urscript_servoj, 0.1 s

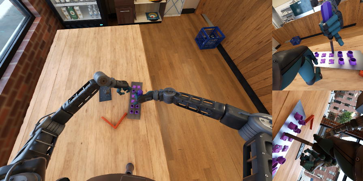R joints 69 42 -101 104 -9 23 -10, 465 51 136, 59 75 -29, -78 62 0, 0, tips 66 95 79, 21 30 72, 5 27 64, -12 30 63. L joints 27 38 -38 101 72 -69 -19, 477 118 61, -22 -13 -97, -53 85 0, 3, tips 18 -33 107, 18 -60 108, 6 -43 74, -10 -41 66. Torso joints 325. Base. Head 7 66. Camera 219 7 706, 41 5 -91, 12 -99 0
servoj([1.2084, 0.7396, -1.7693, 1.8105, -0.1510, 0.4032, -0.1666]) # right
rq_move(255) # right
set_thumb([0.066, 0.095, 0.079]) # right
set_index([0.021, 0.030, 0.072]) # right
set_middle([0.005, 0.027, 0.064]) # right
set_ring([-0.012, 0.030, 0.063]) # right
servoj([0.4700, 0.6639, -0.6565, 1.7673, 1.2557, -1.2046, -0.3319]) # left
rq_move(246) # left
set_thumb([0.018, -0.033, 0.107]) # left
set_index([0.018, -0.060, 0.108]) # left
set_middle([0.006, -0.043, 0.074]) # left
set_ring([-0.010, -0.041, 0.066]) # left
set_torso([0.325])
set_base([0.000, 0.000, 0.0000])
set_head([0.1225, 1.1442])

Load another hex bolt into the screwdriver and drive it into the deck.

servoj([1.2127, 0.7371, -1.7731, 1.8095, -0.1511, 0.4011, -0.1615]) # right
set_thumb([0.064, 0.096, 0.079]) # right
set_index([0.021, 0.030, 0.067]) # right
set_middle([0.005, 0.030, 0.060]) # right
set_ring([-0.012, 0.032, 0.059]) # right
rq_move(248) # left
set_ring([-0.010, -0.040, 0.066]) # left
set_base([0.000, 0.000, 0.0001])
